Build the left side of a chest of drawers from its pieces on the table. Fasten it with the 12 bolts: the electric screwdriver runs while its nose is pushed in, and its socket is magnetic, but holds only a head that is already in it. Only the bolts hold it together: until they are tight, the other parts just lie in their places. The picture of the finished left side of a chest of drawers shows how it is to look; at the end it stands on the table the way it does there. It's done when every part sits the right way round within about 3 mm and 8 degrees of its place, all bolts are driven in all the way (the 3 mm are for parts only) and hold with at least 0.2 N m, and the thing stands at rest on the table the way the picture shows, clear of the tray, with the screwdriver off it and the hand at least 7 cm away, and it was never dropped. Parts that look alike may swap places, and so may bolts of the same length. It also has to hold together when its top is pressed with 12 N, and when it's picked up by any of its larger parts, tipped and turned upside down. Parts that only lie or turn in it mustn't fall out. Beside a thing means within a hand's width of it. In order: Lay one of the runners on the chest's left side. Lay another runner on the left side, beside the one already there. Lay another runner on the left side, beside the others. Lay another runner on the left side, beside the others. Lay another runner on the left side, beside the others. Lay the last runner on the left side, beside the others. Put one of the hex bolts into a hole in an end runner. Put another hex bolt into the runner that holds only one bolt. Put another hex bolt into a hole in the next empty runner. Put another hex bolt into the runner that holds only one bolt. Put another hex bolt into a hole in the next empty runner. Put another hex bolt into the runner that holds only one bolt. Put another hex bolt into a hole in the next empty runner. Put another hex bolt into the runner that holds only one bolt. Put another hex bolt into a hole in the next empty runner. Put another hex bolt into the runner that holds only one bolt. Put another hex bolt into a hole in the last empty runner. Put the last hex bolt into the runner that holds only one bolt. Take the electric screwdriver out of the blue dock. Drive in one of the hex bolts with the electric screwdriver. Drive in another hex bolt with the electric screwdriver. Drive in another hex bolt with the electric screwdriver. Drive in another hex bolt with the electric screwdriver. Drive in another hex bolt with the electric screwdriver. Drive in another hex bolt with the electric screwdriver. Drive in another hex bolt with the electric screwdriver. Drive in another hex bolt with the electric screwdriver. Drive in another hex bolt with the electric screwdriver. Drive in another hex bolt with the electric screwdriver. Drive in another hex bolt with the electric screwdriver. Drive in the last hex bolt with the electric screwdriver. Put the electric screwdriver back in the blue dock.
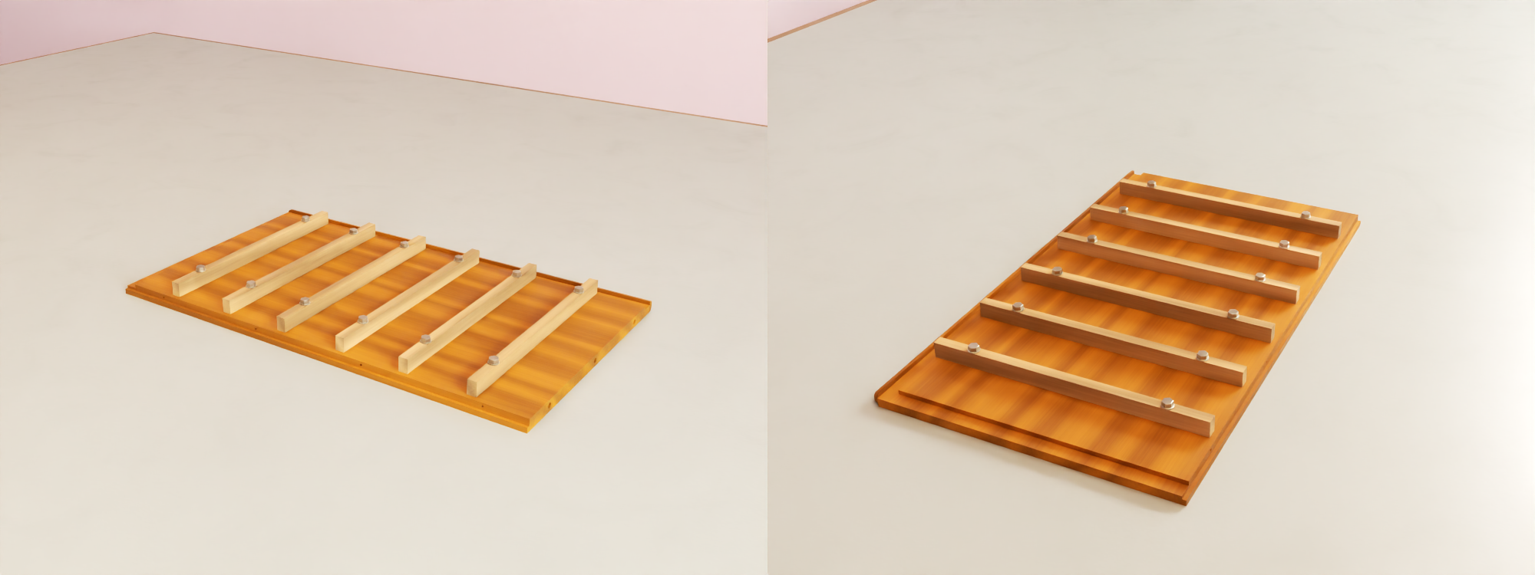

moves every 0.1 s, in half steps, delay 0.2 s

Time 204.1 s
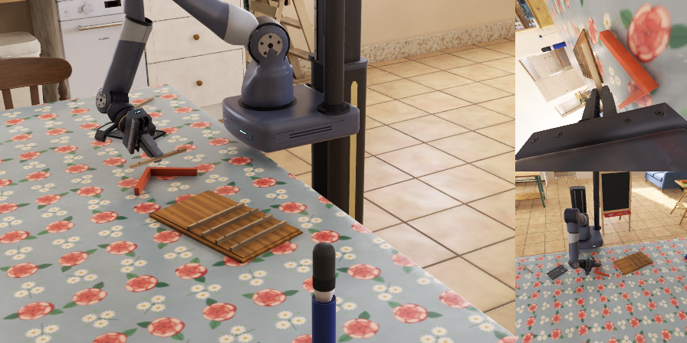C523 R431676686558543430473590533008e423571732

R500514500
hold
hold
hold
hold
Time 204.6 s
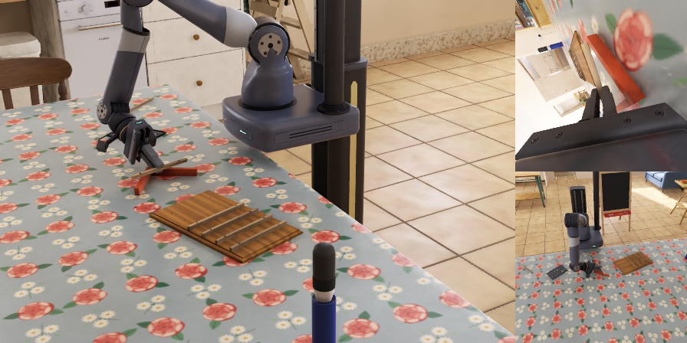C523 R431682686558543431472590533008e420576732

R502500501
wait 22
R502502501
R502506501
R502510499
R502510499
R502506499
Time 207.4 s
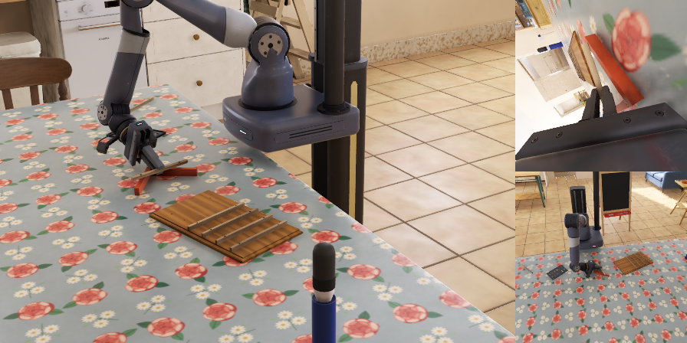C523 R431683686558543431472590533008e420576732

R500502500500500500515
R500500500500500500512
hold
R501502502
hold
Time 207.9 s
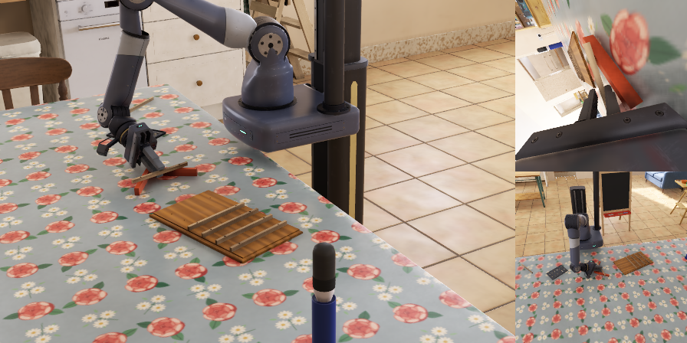C523 R432684685558543431472590532019e419578731

hold
hold
R499504504505500503500
R499504504513500507500
R499504504519502515500
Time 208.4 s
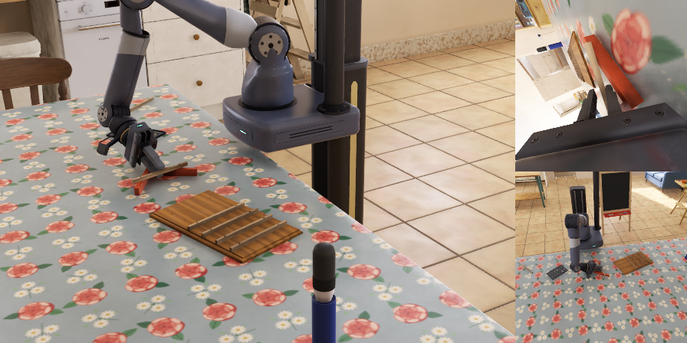C523 R432684685558543431472590533019e420577731

R499502504525502521500
R499500504529500524500
R499500502529500524500
R501500502529500524500
R501498502529500524500
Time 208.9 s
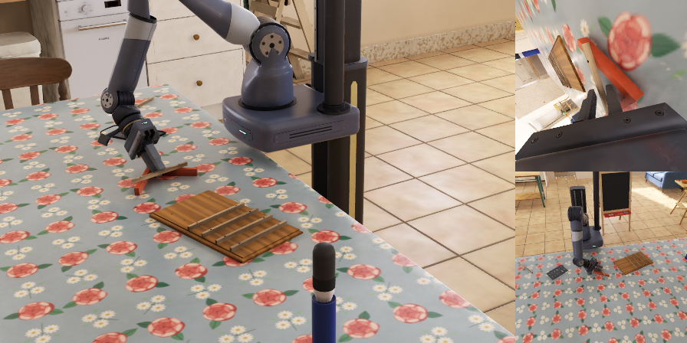C523 R431685686548566442458575551020e427567728

R499498502529500524500
R499500502529500524500
R501500502529500524500
R501498502527500524500
R499498502527500524500
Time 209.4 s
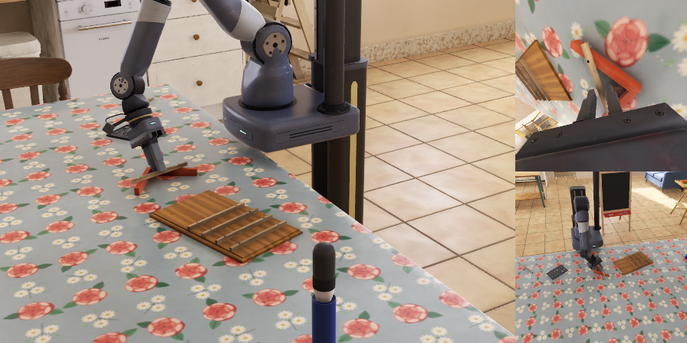C523 R431685686530588464444547568020e439555721

R499500502529500524500
R499500502529500524500
R499500502529500524500
R499500502524500521500
R501500502517500515500
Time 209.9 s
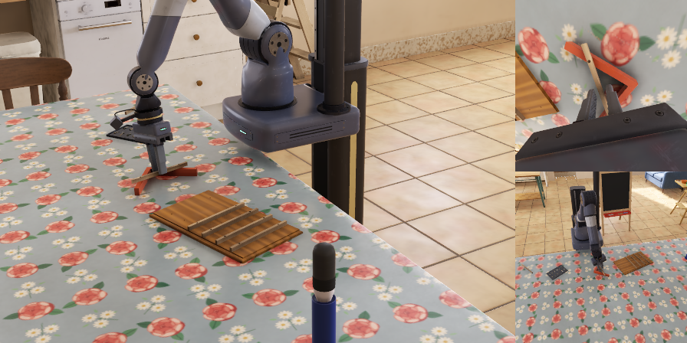C523 R431685686507599492437511577020e452549711

R501500502510500509500
hold
R499498502
hold
hold
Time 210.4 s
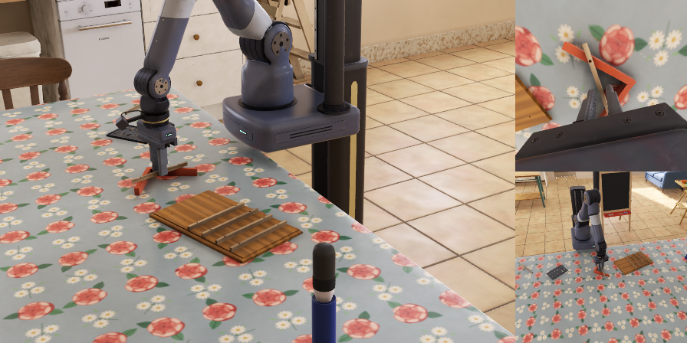C523 R431685686500600500436500577020e455548708

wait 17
R501502502500498500500
hold
hold
R501500502500500500480
hold
hold
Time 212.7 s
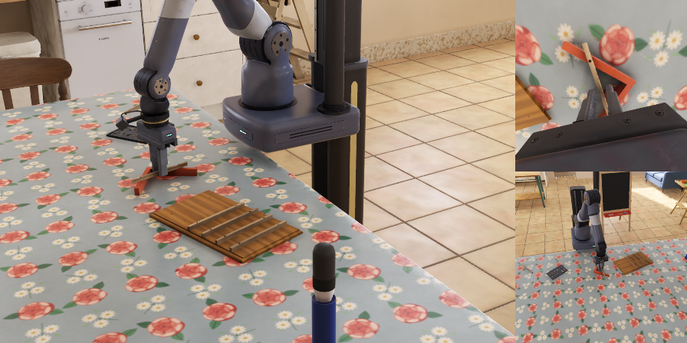C523 R431685686500600500435500576020e455548708

R499498502
hold
hold
hold
hold
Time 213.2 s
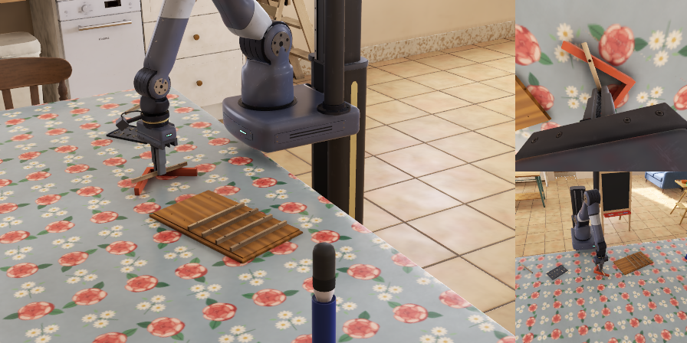C523 R431685686500600500435500576005e455548708

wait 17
R501492502
R502482501
R509474490500498500500
R516470477
R527476460501496498500
R539482440501494498500
R549492424501494498500
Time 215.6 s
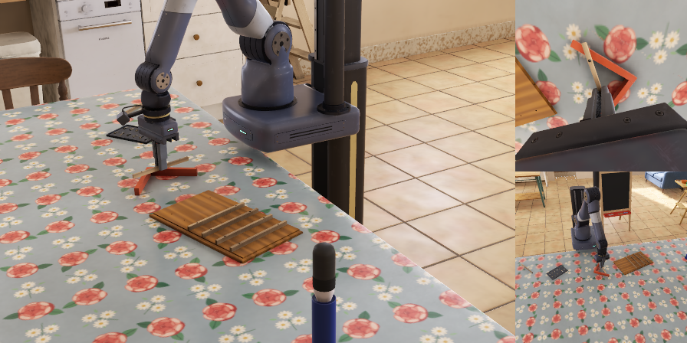C523 R433681684500600500435500576005e459545709

R554498413501494498500
R556502413501494498500
R556502413
R555502415498498499500
R553502417498498501500
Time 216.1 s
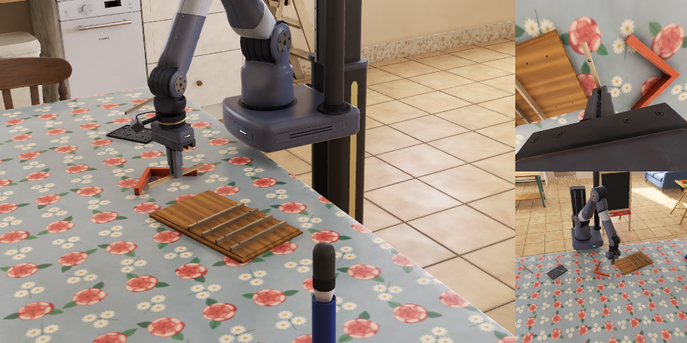C523 R446679663501600502431499572005e468547699

R549508424
R541516438496500499500
R530522456496502499500
R519524474
R509520490
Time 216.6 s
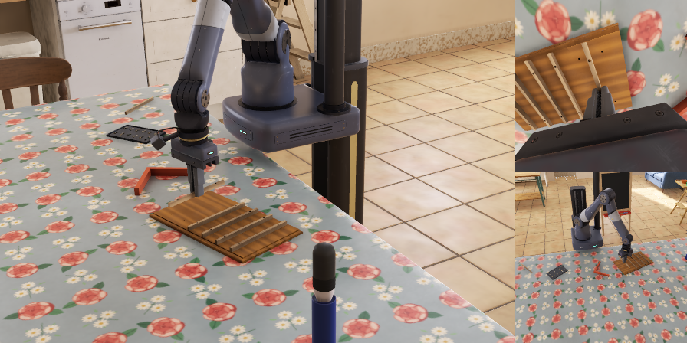C523 R459681641500600501430500571005e476554687

R502514499
R499508502
hold
hold
hold
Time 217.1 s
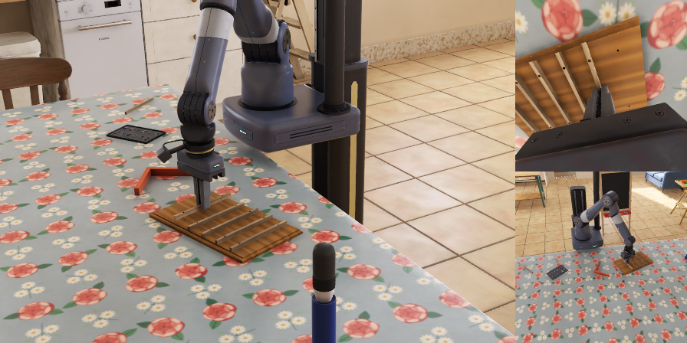C523 R462686637500600500430500572005e477558683

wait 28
R501504502
R501510502499500502500
R502512501
R502508501
R499504502
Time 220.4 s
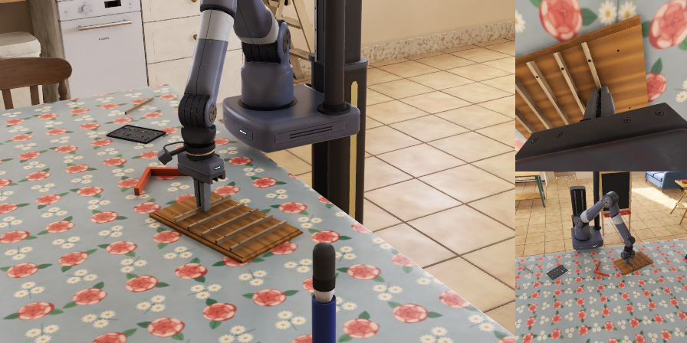C523 R462688637500600500430500572005e477558682

hold
R499500502
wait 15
R499500502500500500514
R499500502500500500511
hold
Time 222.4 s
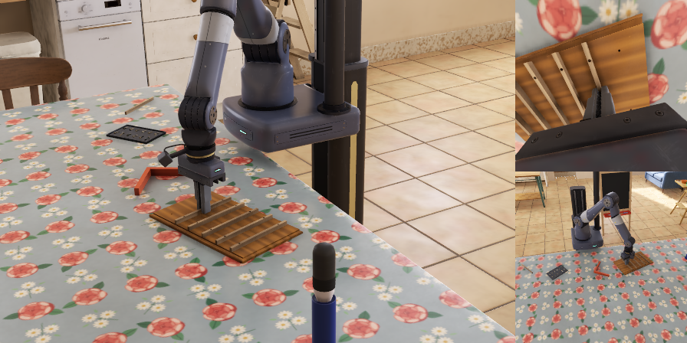C523 R462689637500600500430500572005e477559681

hold
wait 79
R501496502
R501490502
R501480504
R497470512500502500500
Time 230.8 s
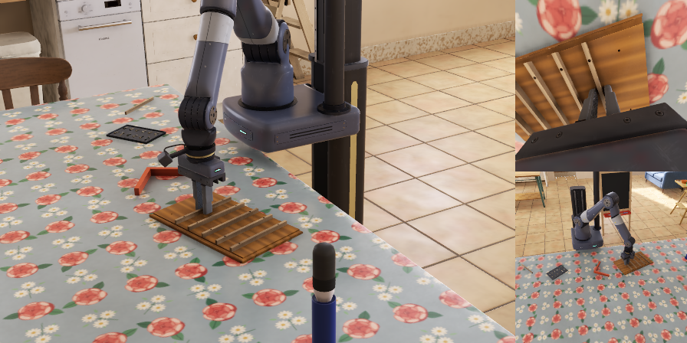C523 R462688637500600500430500572016e477559681

R492464523502506499504
R485466542505512497500
R479470563509520498500
R472482584511526497500
R467492595514530495500
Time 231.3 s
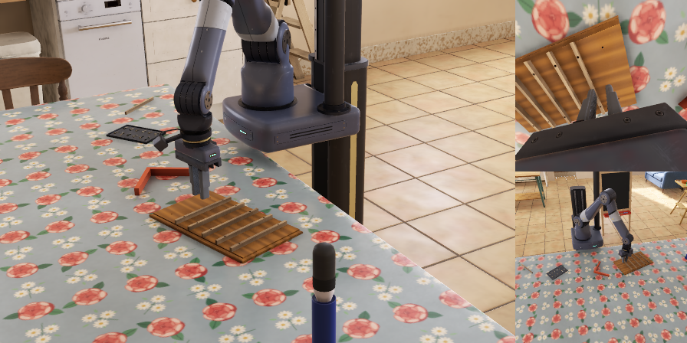C523 R459680644501600503435499576020e477553687

R466496599514532495500
R467496601514534495500
R467498601512536495500
R465498600512538495504
R466500599512540495500
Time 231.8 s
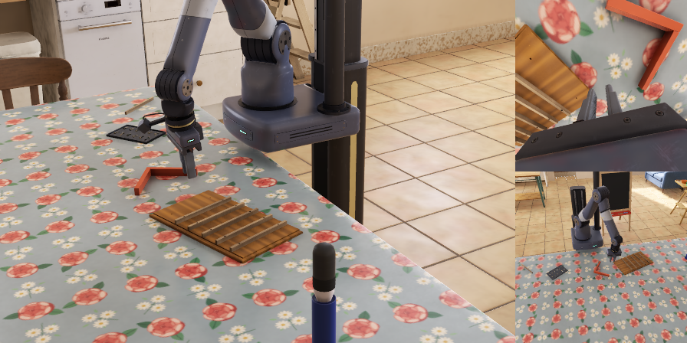C523 R451679670508599513461491592020e470548697

R466500599512542495500
R464496596509544496500
R464494596509544496500
R466494599509546496500
R467496603509550496500
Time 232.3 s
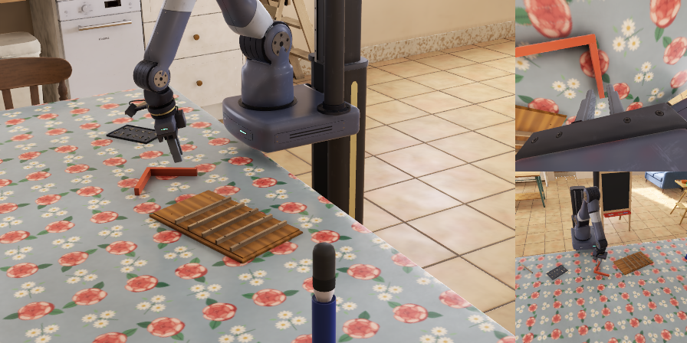C523 R442678697520597516499484599024e459545710

R466496599507550498500
R466496599506550500504
R466496597506550500500
R464494596504552501500
R464494598504552501500
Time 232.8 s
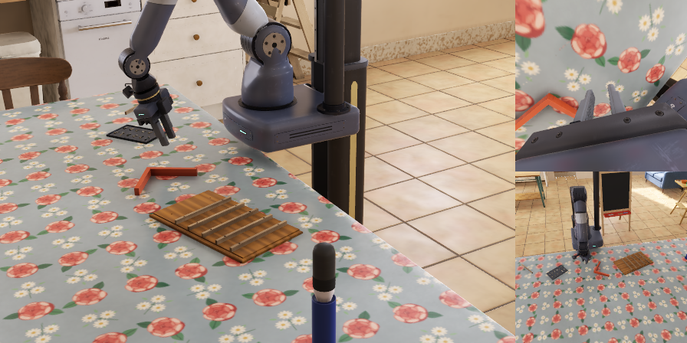C523 R433677724529595510543477587028e449544728

R464494598505550503500
R464496598505548503500
R464498598505546505500
R466498599507544506500
R466494599507544506500
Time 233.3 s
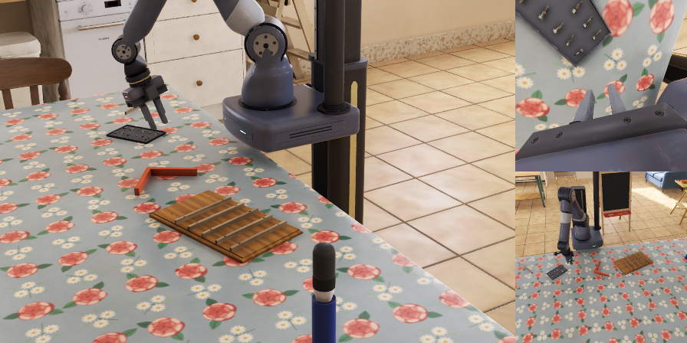C523 R423676751530595499579476556028e445545748

R465494600506542508500
R465496602506540508505
R464498596506536508500
R465498592506536508500
R465496592508534510500
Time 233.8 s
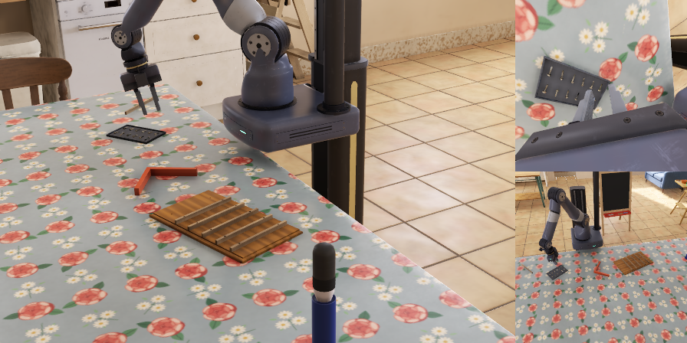C523 R415675779523597492596479519033e445547766

R466496597508532510500
R466498599508530508500
R465500600508530508500
R466500599510528511500
R466498599510526511500
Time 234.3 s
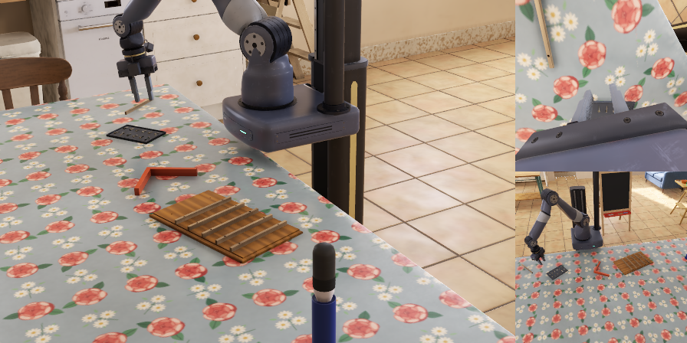C523 R405674805512599493598487487033e445551780

R465498592510524511500
R467500586508522510504
R475512570506518508500
R482524551507514506500
R491530527505506503497
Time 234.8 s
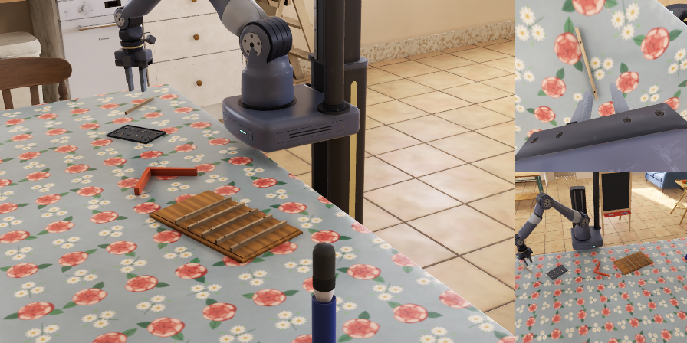C523 R397675831502600498593497464037e445559791

R497530510
R501524502
R500514500
R500506500500502500500
hold
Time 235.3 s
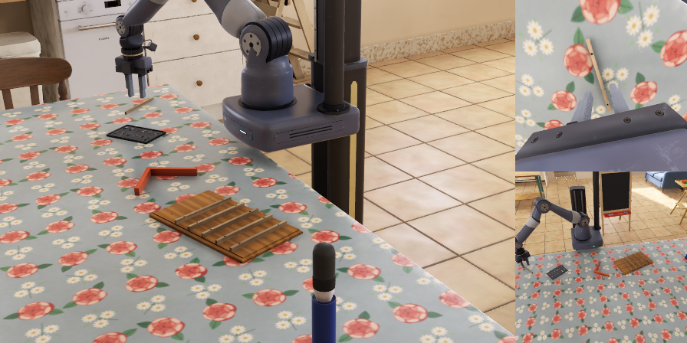C523 R395682837500600501592500460034e442566796

R502498499
hold
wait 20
R502504501500500500496
R505514503
R507522506499500502491
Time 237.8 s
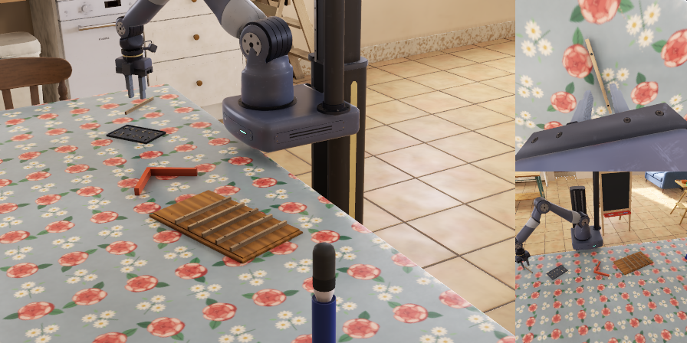C523 R395683837500600501591500459031e442567797

R505528505
R503528503
R502520501
R502510499
hold
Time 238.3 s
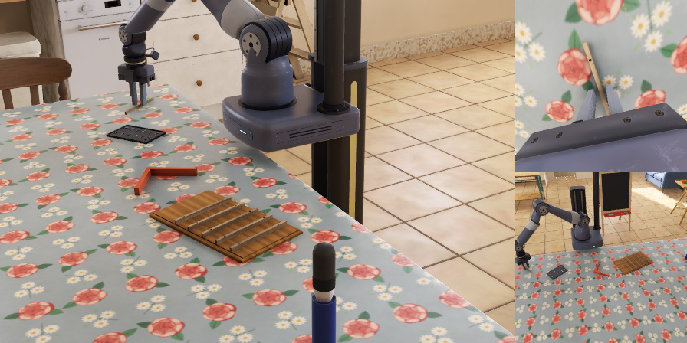C523 R396690838500600500591500459022e441570799

R501500498500500500478
hold
hold
hold
hold
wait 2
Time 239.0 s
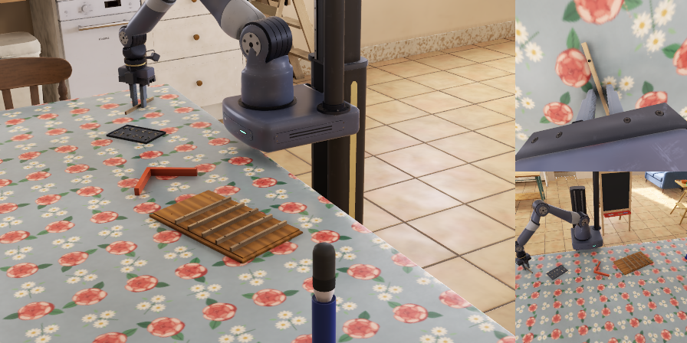C523 R396691838500600500591500459021e440571799

hold
hold
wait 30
R500496500
R502488501
R502478499
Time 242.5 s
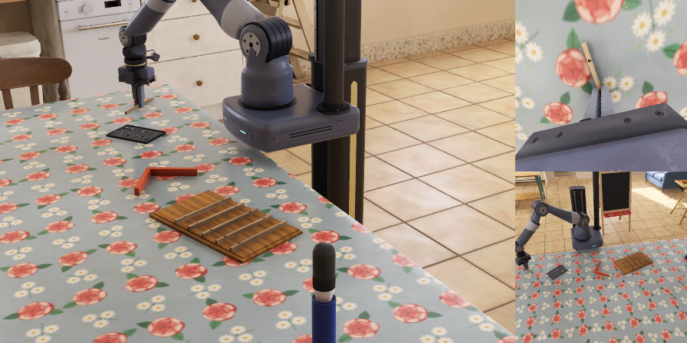C523 R396691838500600500591500459005e440571799

R503466497
R503454490500498500500
R506450479499494498500
R512456464497490495500
R519468443495484495500
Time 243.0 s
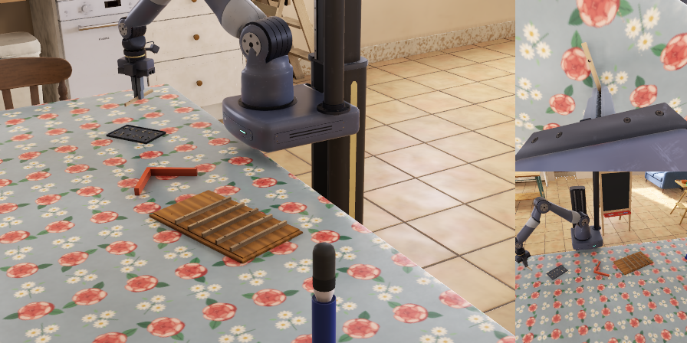C523 R396682837500600500592500460005e443566797

R524480426494480492500
R527492412492476490500
R529496404492472490500
R530498402492470492500
R532498403492470492500
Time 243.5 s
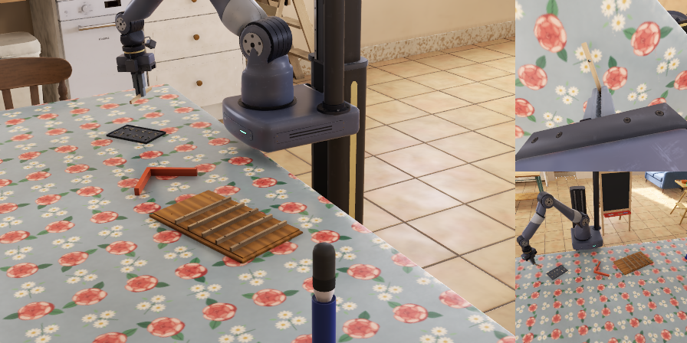C523 R402676818507600496597492478005e445557788

R534496401492470492500
R534494401492468492500
R534496401492466492500
R534498401494466492500
R532496401493464494500
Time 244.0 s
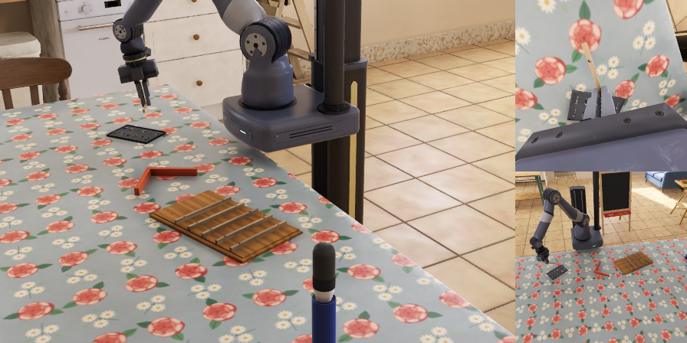C523 R410676791517598493598484508005e445550775

R532494403493460494500
R531494405493460494500
R532496403495458495500
R530498402495456495500
R528500402495454495500
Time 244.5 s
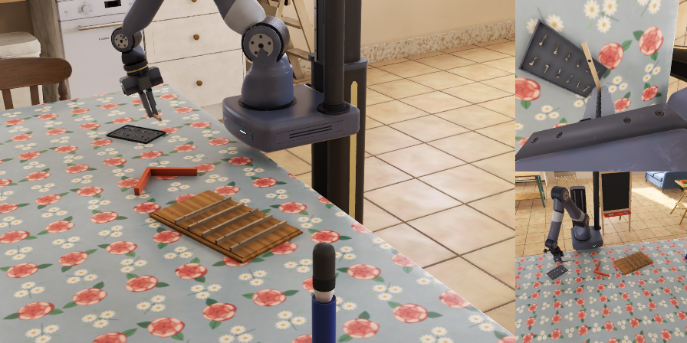C523 R418675764525597496588480544005e445545760

R527500406495454497500
R529500406494452498500
R531498405494450498500
R532498403494450498500
R532498403494450500500
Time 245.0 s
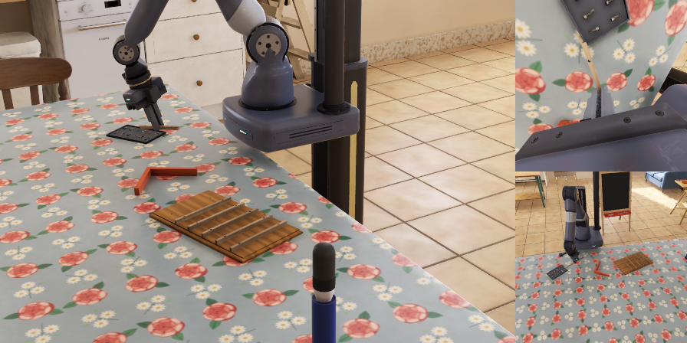C523 R426675737528596505558479578005e447543742

R531498405493450502500
R530500402493450502500
R528500402493450504500
R529500406493452504500
R531498407491454504500
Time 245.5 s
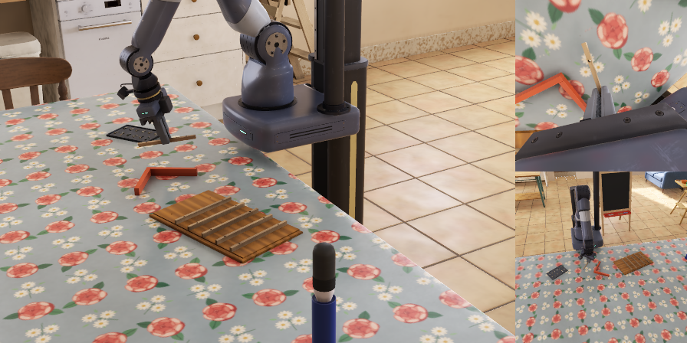C523 R434675710522597513515483597005e454543724

R529496406491456504500
R529496404490456506500
R529496404488458505500
R531498405488460505500
R529496404488462505500
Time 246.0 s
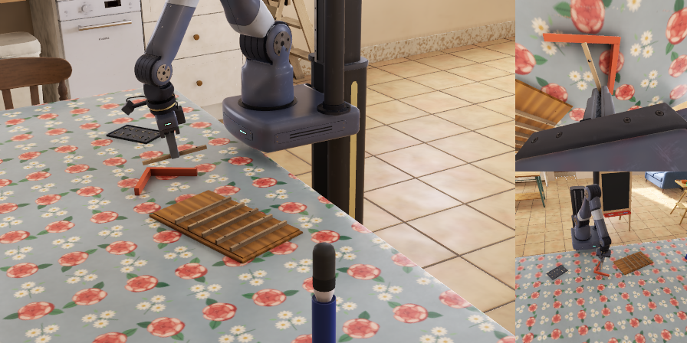C523 R442674684512598514473490596005e463543709

R530496402486462505500
R529498404486464505500
R526502410488468505500
R522510423488474505500
R520518441491478504500
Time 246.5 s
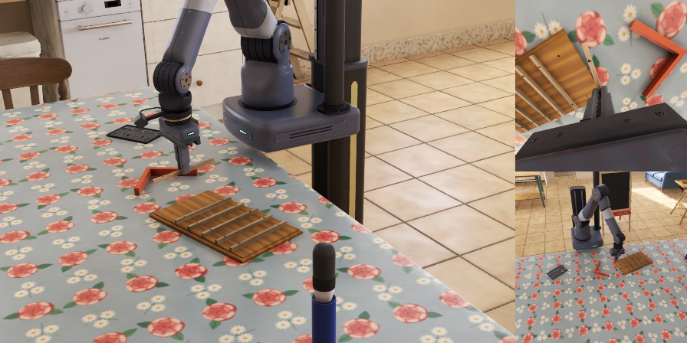C523 R450674657503600506441497581005e472546699

R514528462493486502500
R508538479496494501500
R502538492
R500534500498498499500
R499524502
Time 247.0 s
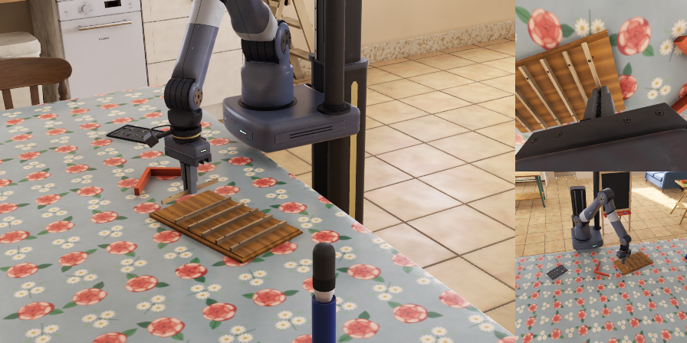C523 R454681645500600500430500572005e474552690

R499514502
hold
R501500502
hold
hold
hold
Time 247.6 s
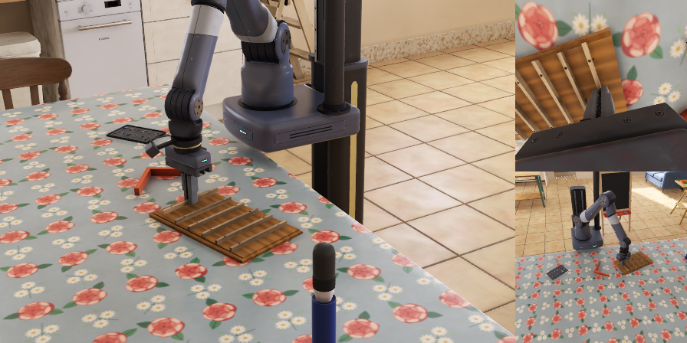C523 R454686645500600500430500571005e472556686

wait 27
R499504504500502500500
R497510505
R498512506
R499508504
R499504502
hold
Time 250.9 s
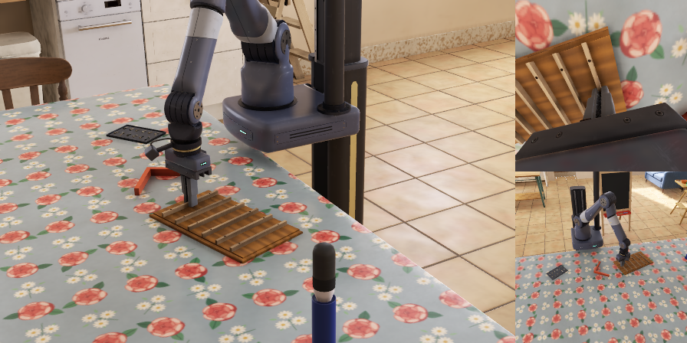C523 R454688645500600500430500572005e472557686

R501500502
hold
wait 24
R502500501500502500515
R502500501500502500511
R499500502
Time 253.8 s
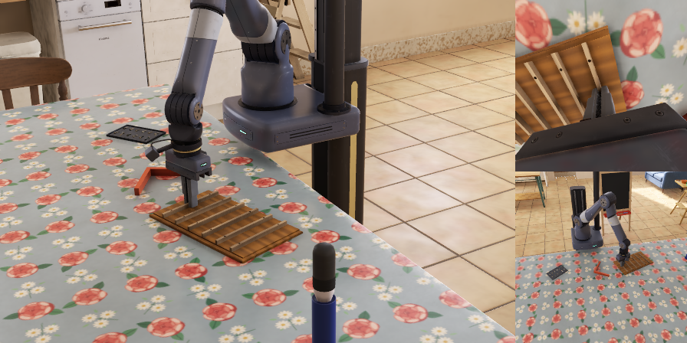C523 R454689645500600500430500572005e471557685

hold
hold
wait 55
R499494502
R501486502
R501476502
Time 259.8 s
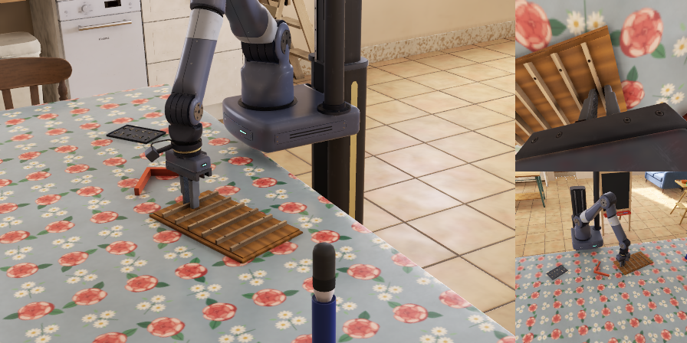C523 R454689645500600500431500572016e471557685

R502462501
R502456501
R501466502
R499480502
R500490500
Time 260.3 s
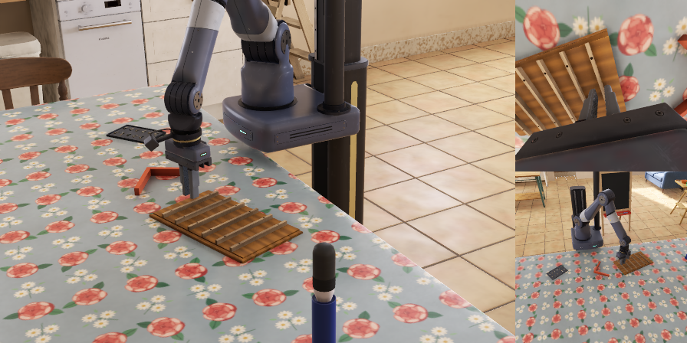C523 R454680645500600500431500572016e474552690

hold
hold
hold
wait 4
B498503500
B494514500
